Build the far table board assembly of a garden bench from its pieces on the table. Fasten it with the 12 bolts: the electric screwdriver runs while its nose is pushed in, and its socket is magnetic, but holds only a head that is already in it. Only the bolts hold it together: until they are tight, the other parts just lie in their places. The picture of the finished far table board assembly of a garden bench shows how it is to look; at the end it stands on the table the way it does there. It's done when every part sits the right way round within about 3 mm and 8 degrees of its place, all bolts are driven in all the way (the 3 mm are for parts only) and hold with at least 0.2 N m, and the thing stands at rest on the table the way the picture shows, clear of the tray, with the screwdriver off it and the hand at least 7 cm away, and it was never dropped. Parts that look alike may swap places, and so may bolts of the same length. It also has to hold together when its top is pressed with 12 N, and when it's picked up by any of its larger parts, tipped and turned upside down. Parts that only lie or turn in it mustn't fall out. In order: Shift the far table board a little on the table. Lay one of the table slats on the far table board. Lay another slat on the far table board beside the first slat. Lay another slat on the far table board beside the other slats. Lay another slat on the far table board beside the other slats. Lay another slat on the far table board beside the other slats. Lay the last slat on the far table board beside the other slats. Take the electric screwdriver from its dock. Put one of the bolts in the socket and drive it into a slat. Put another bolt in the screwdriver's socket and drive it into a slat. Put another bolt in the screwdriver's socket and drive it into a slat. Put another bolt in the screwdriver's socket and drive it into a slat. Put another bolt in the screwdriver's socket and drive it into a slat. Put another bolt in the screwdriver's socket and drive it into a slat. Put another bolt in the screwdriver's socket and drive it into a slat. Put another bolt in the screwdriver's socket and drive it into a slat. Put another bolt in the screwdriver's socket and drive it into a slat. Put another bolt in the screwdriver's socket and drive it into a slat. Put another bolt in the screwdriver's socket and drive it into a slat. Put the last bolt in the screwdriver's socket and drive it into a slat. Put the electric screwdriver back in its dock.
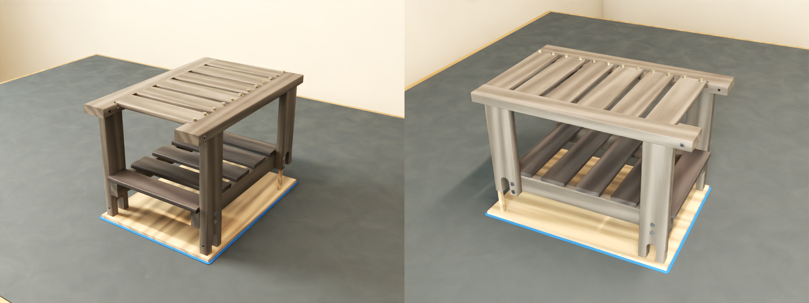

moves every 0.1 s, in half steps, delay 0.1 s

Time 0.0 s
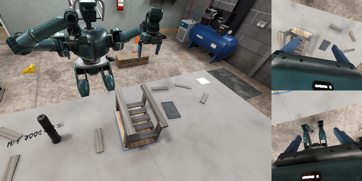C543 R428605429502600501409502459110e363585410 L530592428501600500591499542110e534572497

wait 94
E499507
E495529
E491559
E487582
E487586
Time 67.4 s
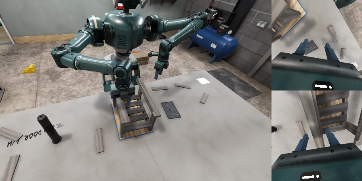C543 R495629358498600499595502530060e426582387 L557631431500600500550500587059e608550474

L554552561501446498500e543544565
L550554559500448500500e546570573
L549560557500448500500e542580578
Re502506501 L548564554500448500500e531576579
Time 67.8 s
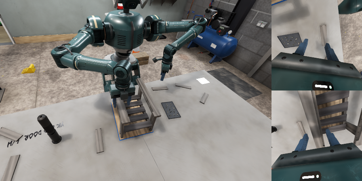C543 R495629358498600499595502530060e426582387 L568643445500600500511500599059e618561489

L544568548500454500500e520570574
L537570540501462498500e510562561
Re500502500 L525566528501476498500
L511554514e500534509
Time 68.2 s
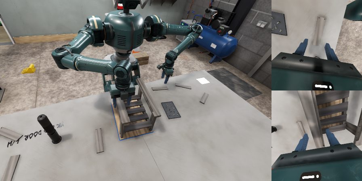C543 R495629359498600499595502530060e426583387 L577659456500600501479499598059e623576505

Re500494500 L503532503
L501516503e500512500
L500504500500500500500
hold
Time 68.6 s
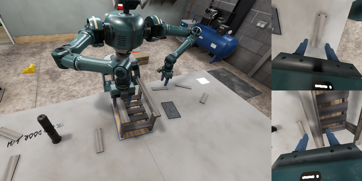C543 R495629358498600499595502530060e426583387 L578665457500600500477500597059e623580506

hold
hold
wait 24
L500502500500500500494
L499508502
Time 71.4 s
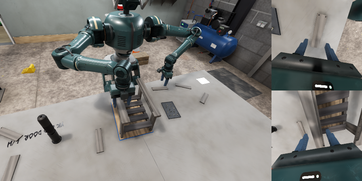C543 R495629358498600499595502530060e426583387 L578665457500600501477499597059e623581506

L499516502e500514500
L499530502
L501542503
L501546503
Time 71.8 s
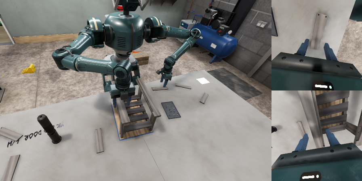C543 R495629358498600499595502530060e426584387 L578670457500600501477499597053e623583505

L501546503
L499536502
L499524502500498500500
L500514500
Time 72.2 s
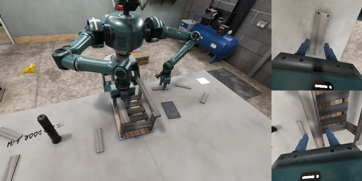C543 R495629358498600499595502530060e426584387 L578679458500600501477499597053e623587502

L500508500
hold
L500502500
L500500500500500500479
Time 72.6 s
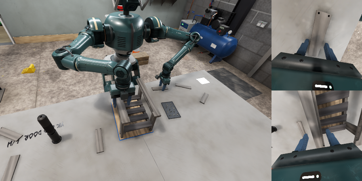C543 R495629358498600499595502530060e426584387 L578681458500600501476499597053e623588501

hold
hold
hold
hold
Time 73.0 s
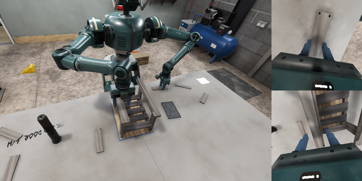C543 R495629358498600499595502530060e426584387 L578681458500600501476499597038e623588501

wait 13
R500496500 L500496500
R500488500 L500488500
R502476501 L499474497e501500518
R504464506 L496460494
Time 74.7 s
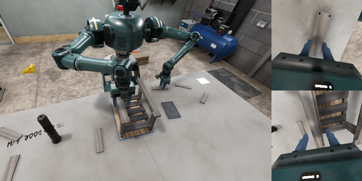C543 R495627358498600499595502530060e426584387 L578679458500600501477499597037e623588502

R508458517505488489500 L485446485497500507500
R514456532510468472500 L469430467491498520500
R518456543512454459503 L459422455486496531500
R519462550509446449500 L450420449481494542500
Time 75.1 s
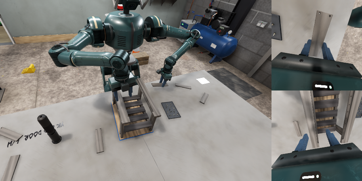C543 R498618363512599504589487544060e424581387 L573665453490599496475501597037e623585506

R520466553506444442497 L448422449480494550500
R521468555501444439500 L450422449480494550500
R522468554495446437500 L450420449480494550500
R522468554492450433500 L448418449482494551500
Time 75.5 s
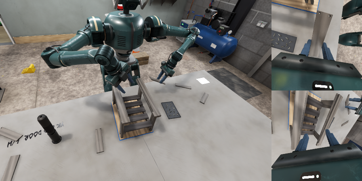C543 R503610375548585519550455574058e412587391 L562649442456588481470506595037e623583513

R520468553487456431500 L448416449482494551500
R519468550482460431500 L451416448482496551500
R519468550477464429500 L453416448481496553500
R519468550475470428500 L452416450483496554500
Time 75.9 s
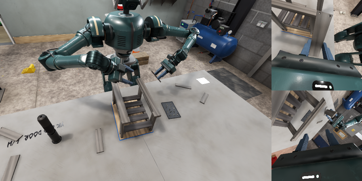C543 R508603387577555532496453588058e402596398 L551631430428562468464506593037e623583513

R517466551473476427500 L451414452484496552500
R515466550470482425500 L451412452484498552500
R516470547473490433500 L451414452484498550500e497534457
R522476540479494449500 L453418453485498548500
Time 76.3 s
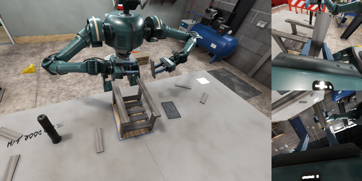C543 R511595398591515539464485592058e397609406 L540613419411525461460503592037e623589507

R521484527488498468500 L454434460488500536500
R514492513 L457460470492500523500
R506500507499498497500 L466482483497500512500
R503500503 L484494493
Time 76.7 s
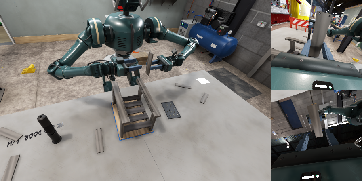C543 R515592403592500539461500592058e399619408 L530602411409501459459500591037e621597496

L495500498
hold
hold
L497500501
hold
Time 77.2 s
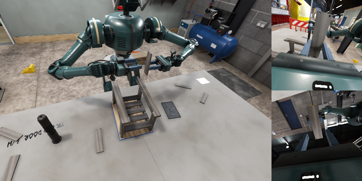C543 R515592403592500540460500592058e400619408 L529601410409500460460500591037e620598494

hold
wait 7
R500500500500500500494
R509500504
R522500510
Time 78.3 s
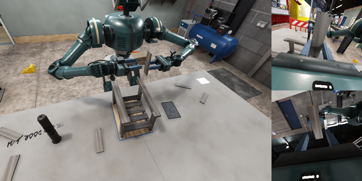C543 R515592403592500540460500592053e400619408 L528601411409500460460500591037e620598494

R538500517501500498500
R551498523503502499500
R549496522
R537498516
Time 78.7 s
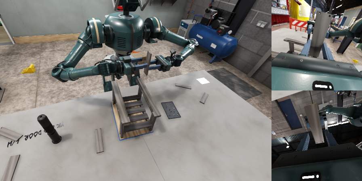C543 R525592407592499539461499592052e406621405 L528601411409500460460500591037e620598494

R522500510
R510500502
R504500502
R502500501
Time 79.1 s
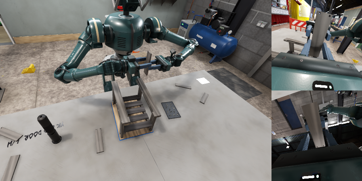C543 R529591409592499539461499592052e410621403 L528601411409500460460500591037e620598494

hold
R500500500500500500479
hold
hold
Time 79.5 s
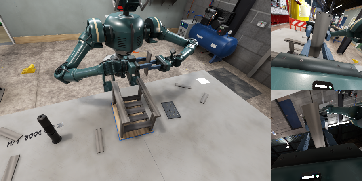C543 R529591409592499539461499592046e410621403 L528601411409500460460500591037e620598494

hold
hold
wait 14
L500500500498500499521
hold
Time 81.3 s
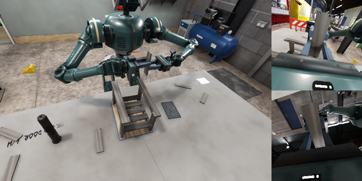C543 R529591410592499539461499592037e410621403 L528601411409500459459500591037e620598494

L500500500500500500500
hold
hold
hold
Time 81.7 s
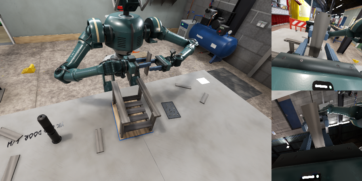C543 R529592409592499539461499592037e410621403 L528601411409500459459500591058e620598494

R496500498 L505500502
R485502494 L515500506
R477510479498500505500 L531502514
R477524453491498525500 L550508526500500496500
R485536430484498546500 L567516536501500487500
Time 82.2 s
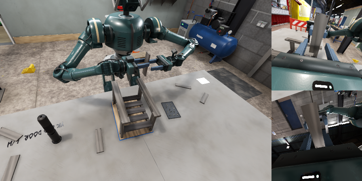C543 R526593407592501539461499592037e408620404 L532601412409501459459500591058e621598498

R495548417475502566500 L575528544502502477500
R499556408470504578500 L577538547500502465500e506454570
R497556403467504584500 L579550548502504457500
R492554400466506586500 L577554549503504453500
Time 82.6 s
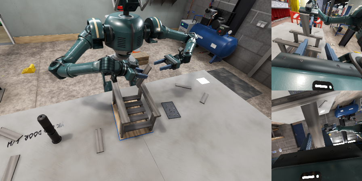C543 R524603389581548535462497592037e414604393 L548607422410517460460507592058e623590513

R488552398466506586500 L578556550505506454500
R486550398465506583500 L579554553505508454500
R487550402464506580500 L579554553505508454500
R490548419468506567500 L579554553505510454500
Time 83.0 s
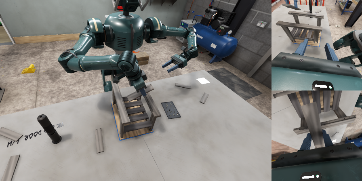C543 R522615367535593514468497595037e436586385 L566618433420548464468517593058e622585526

R494548449480504541500 L579554553505512454500
R497544477490500517500 L578552550506512457500
R501530494498498505500 L578552550508514458500
R502514501 L582552552509514456500
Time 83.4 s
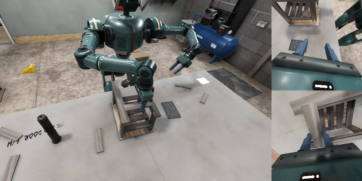C543 R520624355501600498471502596037e451581386 L584629444438573472482521596058e619584534

R503506503 L584552553509514456500
L582550552511516457500
R500502500 L582548552512516457500
L580548551514516458500
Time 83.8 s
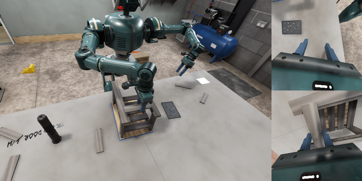C543 R520626355501600498471502596037e452581386 L603640456463591484500517598058e617583540

L578552550513516460500
L573560548514516463500
L562568543514514469500
L545570531507510479500
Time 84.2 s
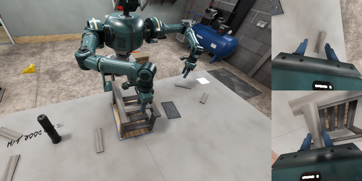C543 R520626355501600498470502596037e452582386 L620651467491600497516505599058e616582542

L521564516502504490500
L507548505502500496500
L501524498
L499508497
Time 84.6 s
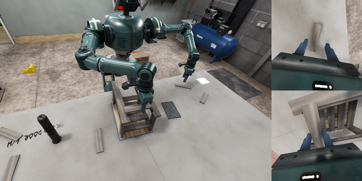C543 R520626355501600498470502596037e452582386 L626664471500600501520499598058e617583541

L500504500
hold
hold
hold
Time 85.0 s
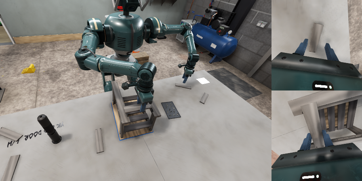C543 R520626355501600498470502596037e452582386 L626665471501600501520499598058e617583540

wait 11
R503502499499500497509
R509508500501500492500
R513514499503502488500
R513518499505502489500
